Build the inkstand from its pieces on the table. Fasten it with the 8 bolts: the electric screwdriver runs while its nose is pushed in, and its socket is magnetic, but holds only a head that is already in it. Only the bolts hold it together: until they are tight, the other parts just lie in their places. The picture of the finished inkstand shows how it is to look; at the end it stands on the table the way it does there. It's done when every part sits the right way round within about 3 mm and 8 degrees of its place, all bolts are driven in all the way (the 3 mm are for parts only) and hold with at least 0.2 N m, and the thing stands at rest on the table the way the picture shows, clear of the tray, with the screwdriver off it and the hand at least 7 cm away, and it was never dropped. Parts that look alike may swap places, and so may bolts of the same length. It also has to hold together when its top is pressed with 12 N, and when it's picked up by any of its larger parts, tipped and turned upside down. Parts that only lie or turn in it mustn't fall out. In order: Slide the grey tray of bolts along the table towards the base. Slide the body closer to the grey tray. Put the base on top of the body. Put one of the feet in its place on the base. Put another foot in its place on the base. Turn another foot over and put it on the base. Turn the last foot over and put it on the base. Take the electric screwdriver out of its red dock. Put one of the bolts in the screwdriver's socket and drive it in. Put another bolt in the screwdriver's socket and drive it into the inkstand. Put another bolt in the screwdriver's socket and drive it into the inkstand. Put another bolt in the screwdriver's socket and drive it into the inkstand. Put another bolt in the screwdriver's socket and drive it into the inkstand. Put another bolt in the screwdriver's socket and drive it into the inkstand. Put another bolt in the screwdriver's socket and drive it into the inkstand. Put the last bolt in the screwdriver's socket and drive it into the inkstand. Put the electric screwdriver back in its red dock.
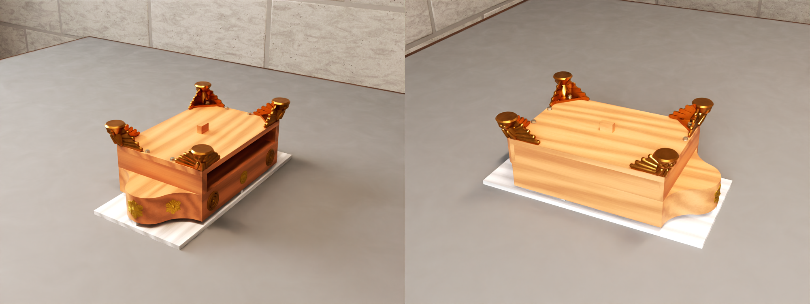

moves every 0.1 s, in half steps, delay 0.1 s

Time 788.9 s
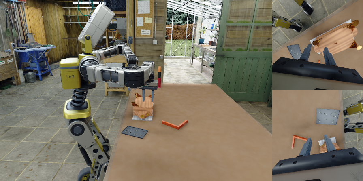C519 R519608523500600500401500513041e498552452 L492608576500600501572499569042e473542643

R506500526500492500500 L493500519500494500500 B498500547
R504500526500492500500 L491500519500494500500 B498500553
R502500524500494500500 L491500517500494500500 B498500559
R500500522500494500500 L491500515500494500500 B497500564
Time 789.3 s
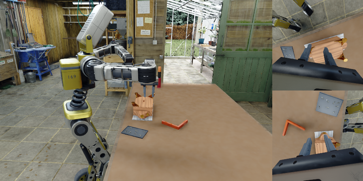C519 R521608544500600500400500492041e513552469 L485608591500600501558499582042e456542653

R500498520500494498500 L491500513500494502500 B497500569
R497498518500496498500 L491500511500494500500 B497500573
R499500516500496500500 L493500511500496500500 B497499577
R499500514500496500500 L493500509500496500500 B497499580
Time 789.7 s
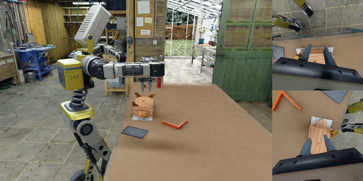C519 R516608574500600500406500465041e530552503 L468608609500600501532499595042e422542662

R497500510 L492500505 B497500582
R497500508500498500500 L492500505500498500500 B497500583
R496500506500498500500 B497500583
B497500583
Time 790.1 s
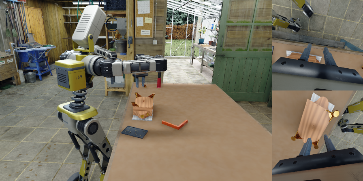C519 R506608597500600500417500444041e535552527 L451608620499600501509499600042e398542662

B497500582
B497500580
R504500496 L504500498 B497500576
R508500493500502500500 L508500497500502500500 B497499573
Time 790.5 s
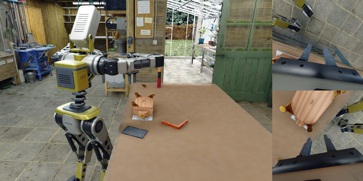C519 R490608618500600500434500425041e535552558 L431608627499600501484499599042e369542654

R509500491500504500500 L510500497 B497499569
R509500489 L510498497500504500500 B498500564
R509498489502504500500 L510498499500504500500 B498500558
R513498491500506500500 L512500499500504500500 B498500552
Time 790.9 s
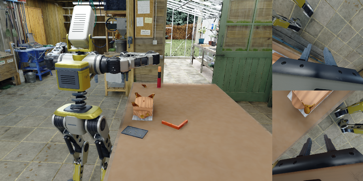C519 R476608630500600500448500414041e530552581 L416608628499600500467499594042e348542643

R517500489500506500500 L516500499500506500500 B498500546
R517500487500506500500 L518500499500506500500 B499500539
R519500487500506500500 L518500499500506500500 B499500531
R521500486500506500500 L520500500500506500500 B499500523
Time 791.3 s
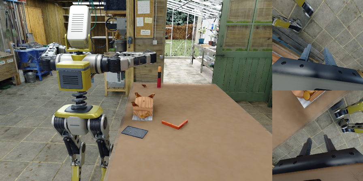C519 R467608636500600500456500410041e526552595 L408608628499600500458499591042e337542632

R523500486500506500500 L520500500500506500500 B499500516
R523500486500506500500 L520500500500508500500 B500500508
R523500486500508500500 L520500500500508500500 B504500502
R519500487e514494477 L518500501500506500500 B512500500
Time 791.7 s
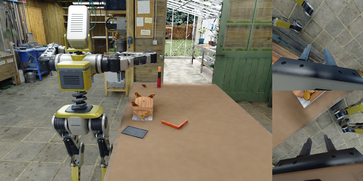C519 R469608634500600500454500411041e528553593 L410608628499600500460499592042e339543631

R514502493500504500500 L512502501e514496501 B523500500
R506502500 L506502504500502500500 B535500500
R502502502 B545500500
L500502502 B552500501
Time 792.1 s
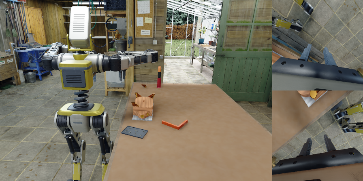C519 R471608644500600501453501412041e530552600 L412608639499600501462499592042e341542640

B558500501
B563500501
B566500500
B567500500
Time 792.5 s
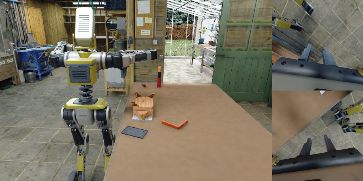C519 R473608670500600500453500412041e531552625 L413608665499600500462499592042e342542664

B566500500
B562500501
B557500501
B550500501
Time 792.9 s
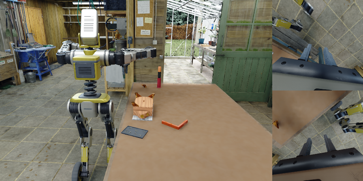C519 R474608702500600500453500412041e533552659 L415608696499600500462499592042e344542699

B542500500
B533500500
B523500500
B512500500
